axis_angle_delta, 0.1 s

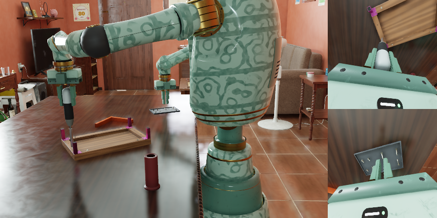R 435 -421 49, 0 1 -100, -80 -60 0, 9. L 541 277 204, 1 -2 -100, -95 -30 0, 32. Base. Camera -227 1250 483, 36 -90 -26, -93 -37 -3

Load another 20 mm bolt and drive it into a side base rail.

right position: 0.0 0.0 0.0; gripper: 1.0
left position: 0.0 -0.1 -0.6; rotation: 0.88 -0.48 0.05 0.2; gripper: 2.2
base: 0.0 0.0 0.0
